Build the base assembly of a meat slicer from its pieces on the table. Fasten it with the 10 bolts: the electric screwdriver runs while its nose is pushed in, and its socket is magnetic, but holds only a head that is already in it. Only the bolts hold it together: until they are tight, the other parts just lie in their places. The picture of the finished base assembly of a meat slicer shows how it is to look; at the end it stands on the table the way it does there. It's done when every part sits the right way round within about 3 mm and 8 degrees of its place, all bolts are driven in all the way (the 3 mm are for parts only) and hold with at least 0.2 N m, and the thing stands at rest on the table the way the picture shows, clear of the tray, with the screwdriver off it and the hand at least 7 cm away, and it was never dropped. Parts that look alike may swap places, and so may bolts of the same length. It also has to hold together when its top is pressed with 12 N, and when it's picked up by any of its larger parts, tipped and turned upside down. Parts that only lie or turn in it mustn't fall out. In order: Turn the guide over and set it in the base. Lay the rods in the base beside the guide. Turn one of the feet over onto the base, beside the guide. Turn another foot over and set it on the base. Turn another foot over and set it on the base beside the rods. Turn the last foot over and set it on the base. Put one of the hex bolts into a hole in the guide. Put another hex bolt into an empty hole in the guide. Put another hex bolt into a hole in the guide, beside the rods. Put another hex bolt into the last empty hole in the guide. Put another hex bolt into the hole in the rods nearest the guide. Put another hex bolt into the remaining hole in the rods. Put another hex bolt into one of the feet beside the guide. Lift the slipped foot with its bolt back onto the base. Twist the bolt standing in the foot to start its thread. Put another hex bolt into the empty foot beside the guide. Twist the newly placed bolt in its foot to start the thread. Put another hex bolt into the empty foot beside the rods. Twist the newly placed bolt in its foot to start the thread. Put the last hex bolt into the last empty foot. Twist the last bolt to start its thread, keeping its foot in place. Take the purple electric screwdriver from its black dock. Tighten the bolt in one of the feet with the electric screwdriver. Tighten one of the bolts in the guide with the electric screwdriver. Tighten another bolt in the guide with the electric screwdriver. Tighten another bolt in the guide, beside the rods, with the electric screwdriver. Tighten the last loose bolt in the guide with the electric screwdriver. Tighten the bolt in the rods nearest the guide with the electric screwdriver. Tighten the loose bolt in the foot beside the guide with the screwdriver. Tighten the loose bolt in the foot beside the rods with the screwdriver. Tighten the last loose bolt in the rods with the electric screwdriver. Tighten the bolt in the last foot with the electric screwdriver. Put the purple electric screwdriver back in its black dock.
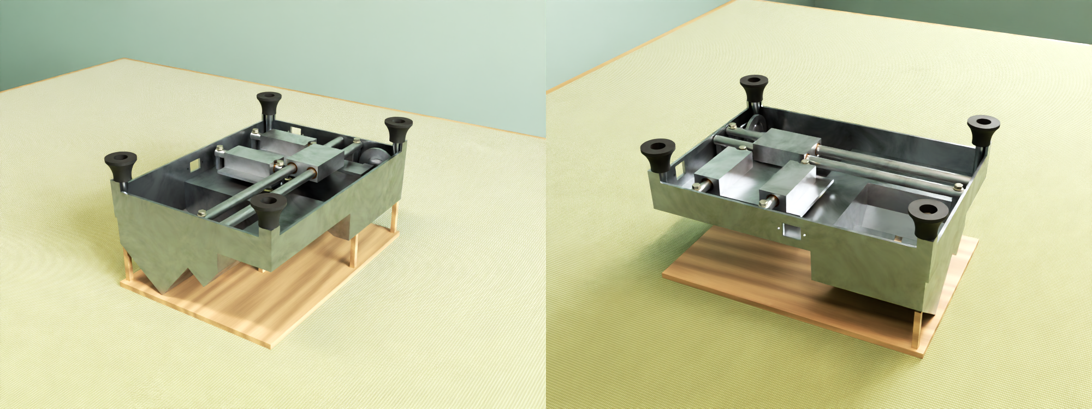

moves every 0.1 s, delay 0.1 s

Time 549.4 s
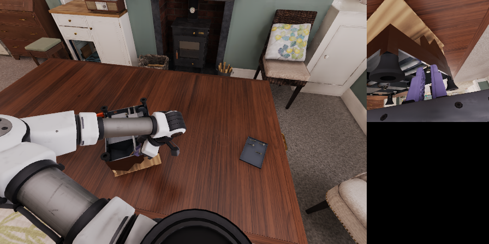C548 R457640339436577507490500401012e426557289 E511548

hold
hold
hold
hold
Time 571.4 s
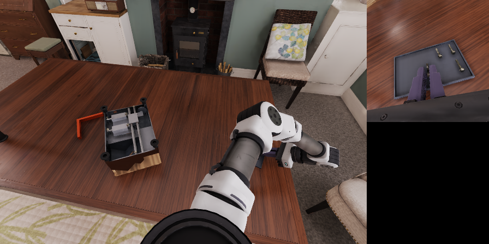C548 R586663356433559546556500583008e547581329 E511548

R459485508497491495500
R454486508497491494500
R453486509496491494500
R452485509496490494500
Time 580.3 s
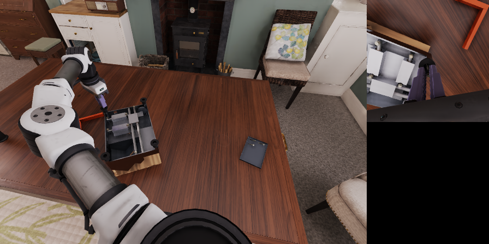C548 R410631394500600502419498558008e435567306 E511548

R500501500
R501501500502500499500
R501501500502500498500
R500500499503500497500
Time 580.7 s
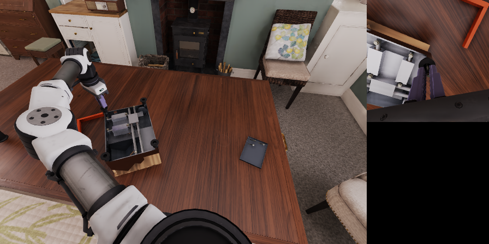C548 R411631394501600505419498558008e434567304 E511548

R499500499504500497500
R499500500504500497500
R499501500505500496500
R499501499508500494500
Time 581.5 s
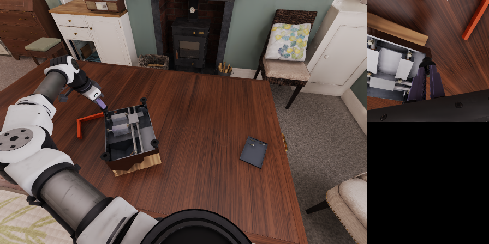C548 R410632393517595526418499558008e424572290 E511548

R499500498511500492500
R499500498508500494500
R499501499505500496500
hold
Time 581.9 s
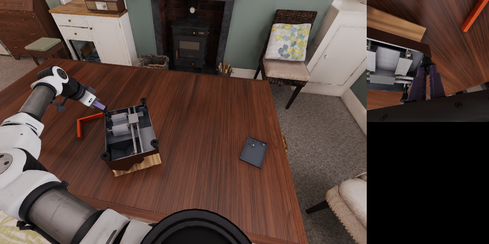C548 R409632392527588540418499558008e421577283 E511548

R500501500
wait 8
R500500500500500500514
R500500500500500500504
hold
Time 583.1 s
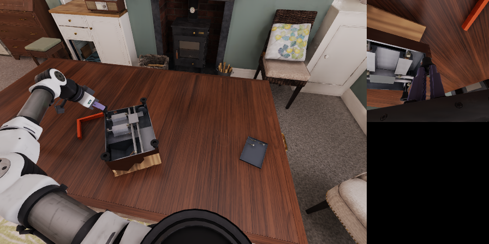C548 R409632392527588540418499558008e421578283 E511548

hold
hold
hold
hold
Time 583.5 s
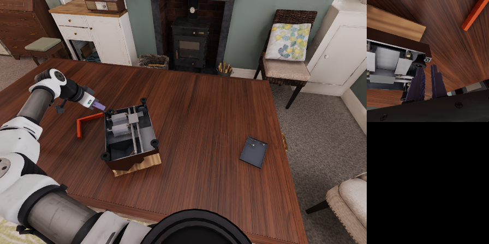C548 R409632392527587540418499558012e421578283 E511548

hold
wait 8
R499497499
R499494499
R499490498499499501500
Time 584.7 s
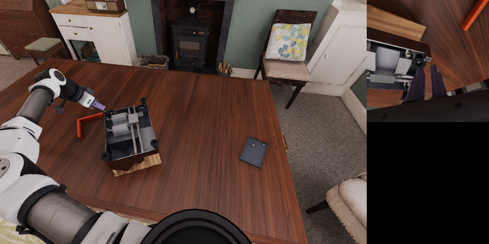C548 R409631392527587540418499558012e421577283 E511548

R499489498497498502488
R499491499493495504500
R500496502488491507500
R501501504483488509500
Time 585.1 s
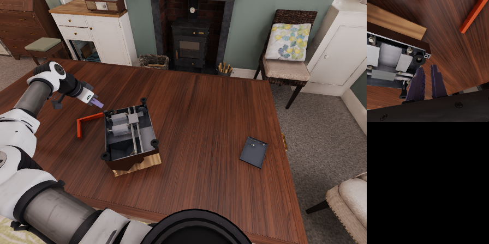C548 R409627391519593533414499551007e423571286 E511548

R502506504480486510500
R502507504480486509500
R502505503482488508500
R502503501487491505500
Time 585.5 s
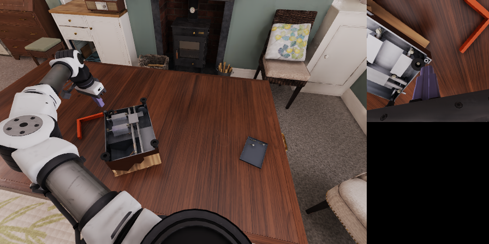C548 R410630393502600505405500532000e433566302 E511548

R501502500492495503500
R500501500
hold
hold
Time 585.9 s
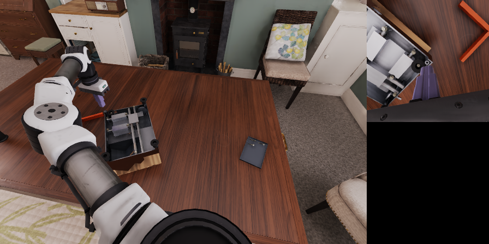C548 R410630393500600501404500530000e436566307 E511548

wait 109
R500500500500500500540
R500500500500501500500
R501500500501504500500
R502500500502510500500
R503500500502516500500
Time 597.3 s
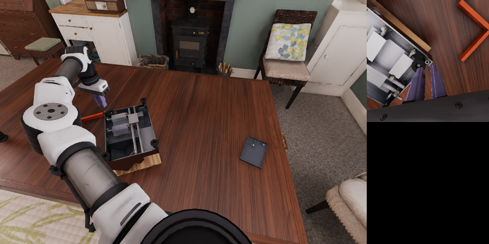C548 R410630393500600502406499534026e435566306 E511548

R504500500503521500500
R505501500504523500500
R505503500504525500500
R506504500504525499500
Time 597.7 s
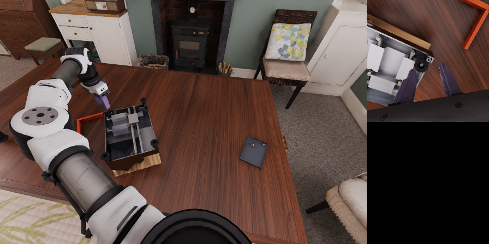C548 R412631393501600507424497565040e432566302 E511548

R506507500504525498500
R506509500504525498500
R506510500503524498500
R505510499503521498500
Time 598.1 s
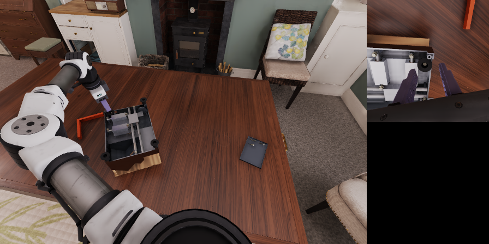C548 R415634393506599511449494586040e430569300 E511548

R504508499502516498500
R502505499501510499500
R502502500501505500500
hold
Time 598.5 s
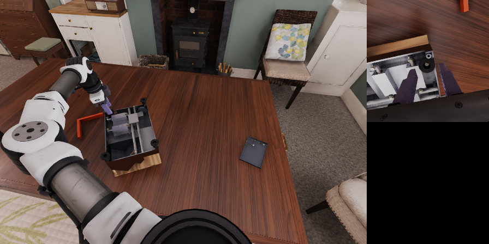C548 R416637393511599511467493594040e430571299 E511548

R500500500500500500500
hold
hold
hold
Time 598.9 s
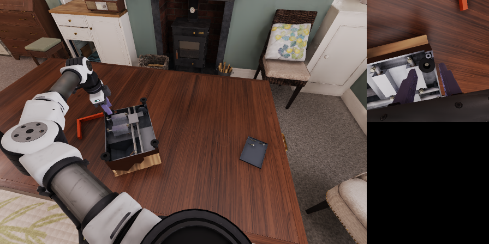C548 R416637393511599512468492594040e430571299 E511548

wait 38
R500501500
R500504500
R500507501
R500508501
R500507501
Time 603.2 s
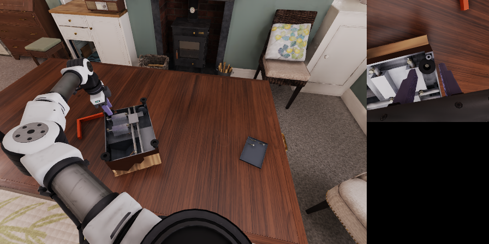C548 R416639393511599511468493594040e430573299 E511548

R499506500
R500505500
R500504499
hold
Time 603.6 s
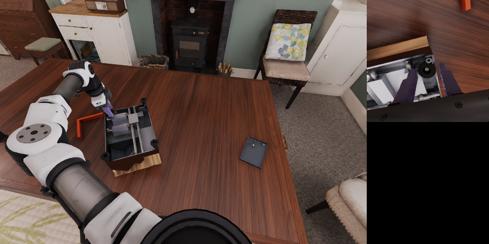C548 R416641393511599511468492594040e430574299 E511548

R500501500
hold
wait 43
R500500499
hold
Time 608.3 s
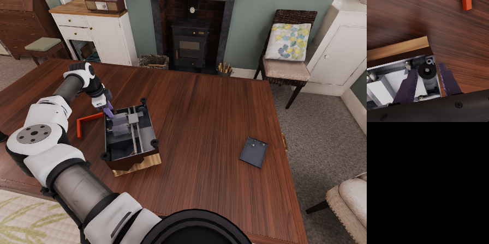C548 R416641393511599512468492594040e430574299 E511548

hold
R500501500500500500482
hold
hold
hold
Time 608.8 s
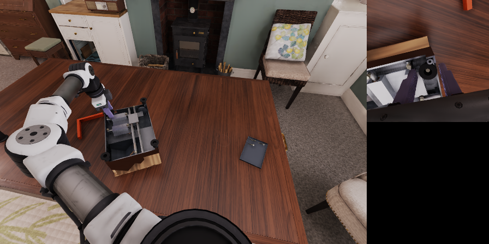C548 R416642393511599512468492594040e430574299 E511548

hold
hold
hold
hold
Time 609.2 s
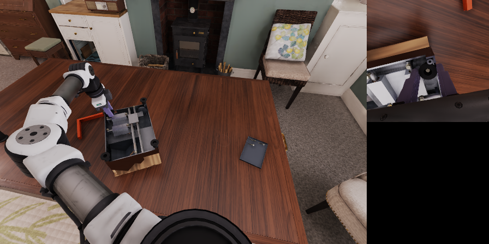C548 R416642393511599512468492594031e429574299 E511548

hold
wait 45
R501499500
R501498500
R501496500
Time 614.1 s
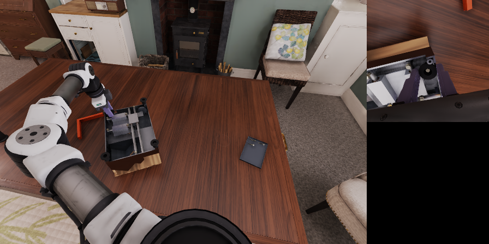C548 R416641393511599512468492594031e429574299 E511548

R500494499
R499494499
R500493500
R500491500
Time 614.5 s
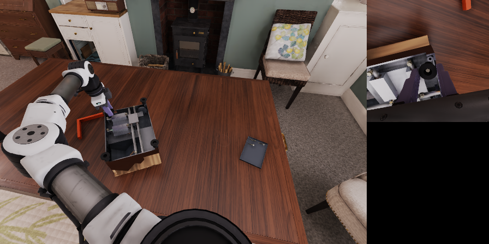C548 R416639393511599512468492594031e429572299 E511548

R500489500
R499489500
R500488501
R500488501
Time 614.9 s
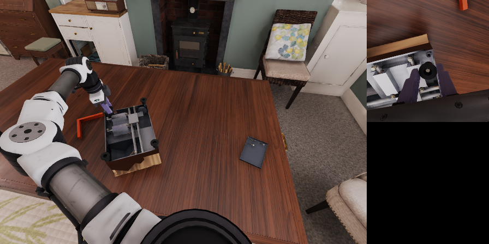C548 R416635393511599512468492594031e429570299 E511548

R500488501
R499489500499500500500
R497493500497500501500
R494497500496500502500
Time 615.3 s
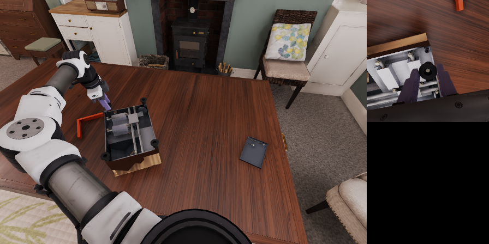C548 R416630393511599511468493594031e431568300 E511548

R492500500495500503500
R491501500494501503500
R492501500494501503500
R492501500495500503500
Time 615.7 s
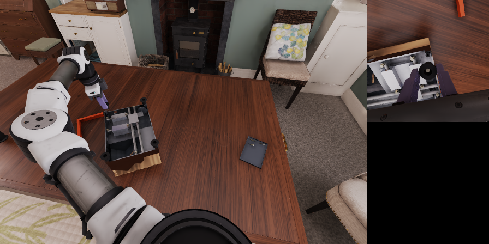C548 R412629393507600503469500595031e435568306 E511548

R494500500496500503500
R496500500497500502500
hold
R499501500
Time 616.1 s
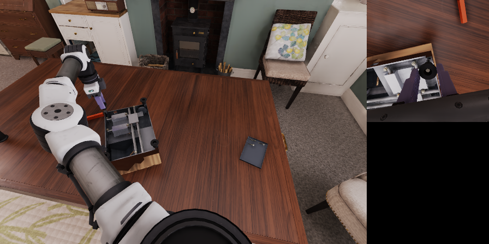C548 R410630393504600497469504595031e438569310 E511548

hold
R500500500
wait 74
R500501500
R499502500500500501500
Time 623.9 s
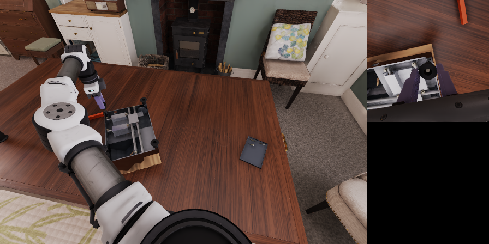C548 R410630393504600497469504595031e438569310 E511548

R499504500499500502500
R499504500499500502500
R500504500
R500503500500500501500
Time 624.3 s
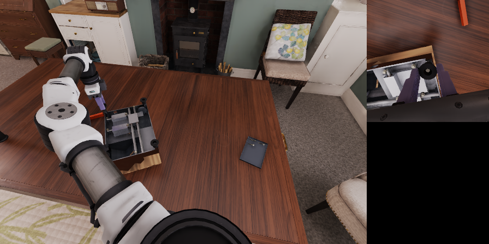C548 R410631393501600496469504595031e439569310 E511548

R499503499
hold
R500502500
R501502500
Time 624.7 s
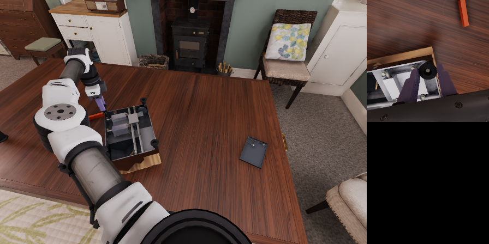C548 R410633393501600496469504595031e438570310 E511548

R501502500
R500502500
R500502500
R499502500
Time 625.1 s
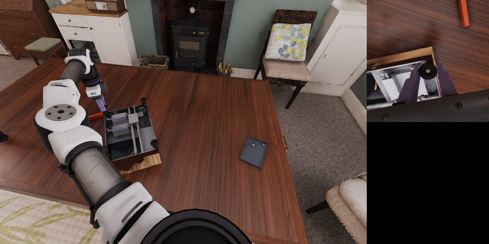C548 R410633393501600496469504595031e438570310 E511548

R499502500
hold
hold
hold
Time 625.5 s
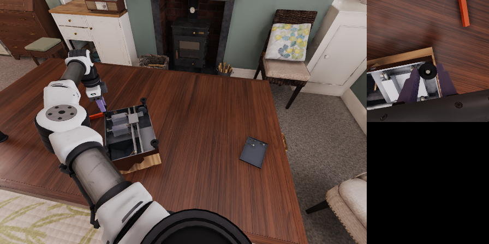C548 R409634393501600496469504595031e438570310 E511548

hold
hold
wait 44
R500501500
R500501501500500500515
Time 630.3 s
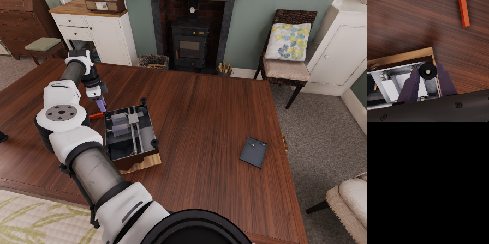C548 R409634393501600496469504595031e438570310 E511548

R500501501500500500509
hold
hold
hold
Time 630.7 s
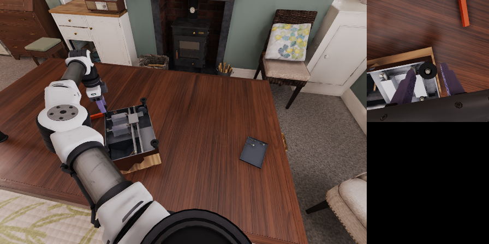C548 R410634393501600496469504595042e439571310 E511548

hold
hold
hold
hold
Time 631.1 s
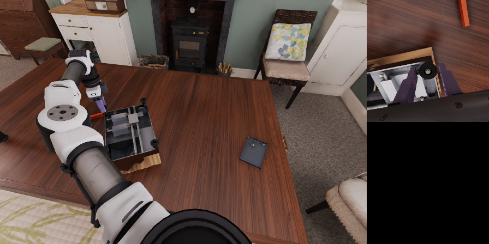C548 R409634393501600496469504595040e439571310 E511548

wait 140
R500499500
R500498500
R500496500500498500500
R500493500500494500500
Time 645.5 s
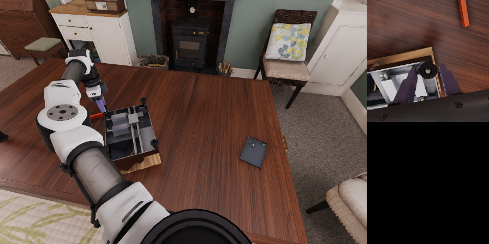C548 R410633393501600496468504595040e439570310 E511548

R500492500501489500500
R500494500501482500500
R500496500501476500500
R500498501501472500500
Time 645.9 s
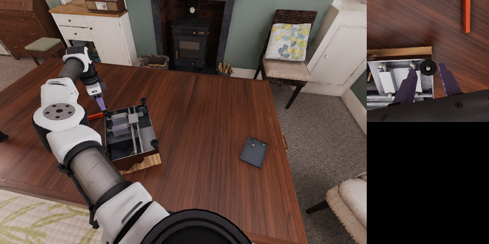C548 R410631393501600498445502584040e438569309 E511548

R500498501501470501500
R500498500501469501500
R499498500501470501500
R499499500501473501500
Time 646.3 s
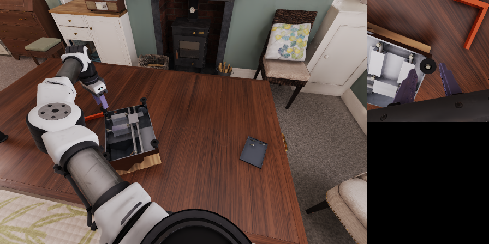C548 R410630393501600500414500551040e437567308 E511548

R500499500500478500500
R499499500500485500500
R499500500500491500500
R500500500
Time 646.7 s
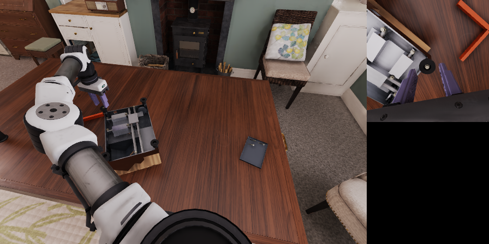C548 R409630393500600500404500529040e437567308 E511548

hold
hold
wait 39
R500502500
R500504500
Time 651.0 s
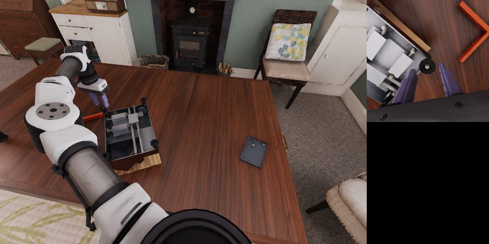C548 R409630393500600500404500529040e437567308 E511548

R501508500
R501512500
R500511500
R500507500
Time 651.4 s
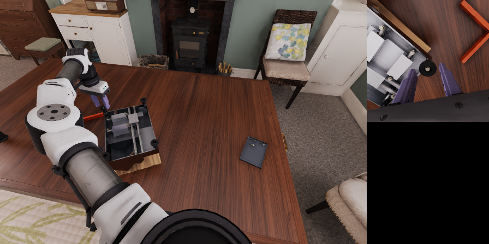C548 R410634393500600500404500529040e437569308 E511548

R500503500
hold
R500500500500500500484
hold
hold
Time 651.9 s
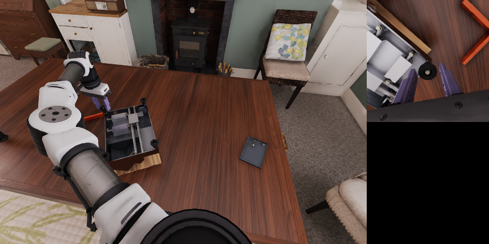C548 R410635393500600500404500529040e437569308 E511548

hold
hold
hold
hold
R500500500500500500490
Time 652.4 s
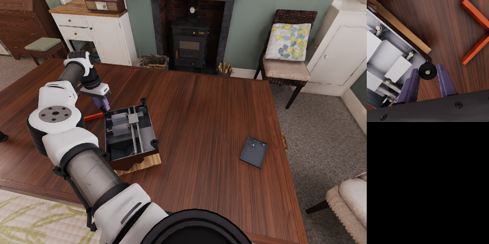C548 R410635393500600500404500529031e437569308 E511548

hold
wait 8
R502499500
R503499500
R501499500
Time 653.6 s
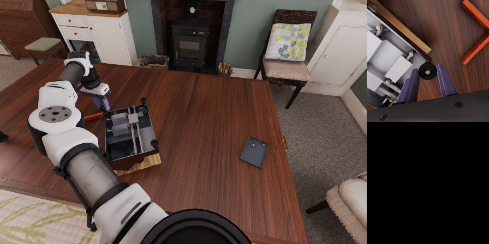C548 R410635393500600500404500529031e436569308 E511548

R498500501
R499500499
R501500497
R501499499
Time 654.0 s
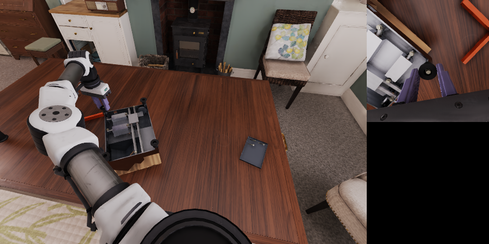C548 R410635393500600500404500529031e436569307 E511548

R501500502
R499501502
R497500500
R499500499
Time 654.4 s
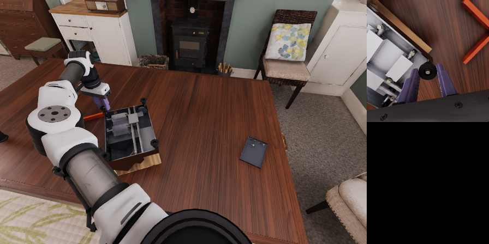C548 R410635393500600500404500529031e437569308 E511548

R501500499
hold
R500499501
hold
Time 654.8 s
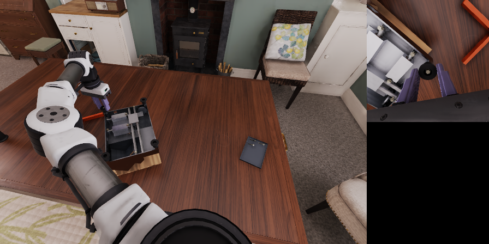C548 R410634393500600500404500529031e436569308 E511548

R500501500
hold
R500501499500500500514
R500501499500500500506
